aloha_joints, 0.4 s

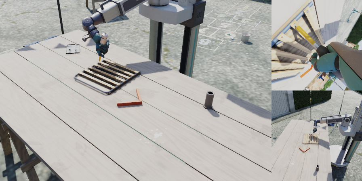R joints 13 72 103 54 -87 152, 635 53 114, 64 66 -39, -76 47 -44, 0, tips 36 65 102, 19 31 73, 6 29 74, -8 26 69, -21 27 70. Torso joints 691. Base. Camera 1573 1208 853, -61 -56 -56, -68 73 1
[0.226, 1.258, 0.103, 0.937, -1.514, 2.652, 0.00, 0.036, 0.065, 0.102, 0.019, 0.031, 0.073, 0.006, 0.029, 0.074, -0.008, 0.026, 0.069, -0.021, 0.027, 0.070, 0.691, 0.000, 0.000, 0.000]

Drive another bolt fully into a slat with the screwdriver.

[0.264, 1.244, 0.110, 1.010, -1.578, 2.621, 0.00, 0.034, 0.069, 0.100, 0.020, 0.031, 0.064, 0.006, 0.028, 0.073, -0.009, 0.029, 0.052, -0.018, 0.028, 0.047, 0.691, 0.000, 0.000, 0.000]
